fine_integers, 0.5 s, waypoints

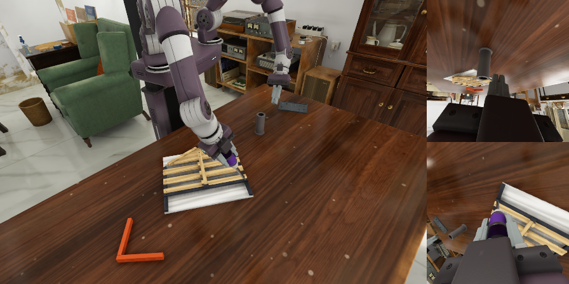R 489 -386 929, 20 38 -90, -24 -88 -42, 35. L 471 77 897, 12 -62 -78, 99 6 10, 2. Base. Camera 753 -846 1423, -44 64 -63, 84 53 -5
48865,-38617,92935,-26905,3870,-2047,3460,47096,7661,89668,17735,18152,-5151,179,0,0,0

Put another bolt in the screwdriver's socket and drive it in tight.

49704,-32457,98625,-26515,3083,-2144,0,46015,5275,90792,17558,17189,-6302,0,-2,0,-1
